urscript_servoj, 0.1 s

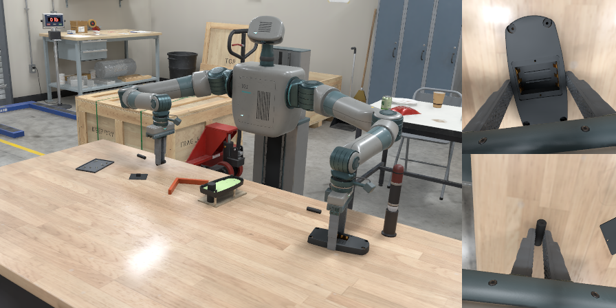R joints 67 57 -72 134 -100 100 -16, 437 -280 25, 0 -4 -100, 100 0 0, 14. L joints 83 67 -90 74 -91 84 -74, 603 618 18, 0 0 -100, 99 16 0, 89. Torso joints 581. Camera 1917 1129 730, -78 -54 -31, -58 81 3
servoj([1.1756, 0.9995, -1.2542, 2.3414, -1.7528, 1.7384, -0.2744]) # right
rq_move(227) # right
servoj([1.4569, 1.1764, -1.5628, 1.2869, -1.5869, 1.4642, -1.2955]) # left
rq_move(78) # left
set_torso([0.581])

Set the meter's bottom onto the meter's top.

servoj([1.2293, 0.8501, -1.3453, 2.3363, -1.7912, 1.9602, -0.1379]) # right
rq_move(240) # right
servoj([1.4563, 1.1757, -1.5628, 1.2857, -1.5856, 1.4634, -1.2969]) # left
rq_move(96) # left
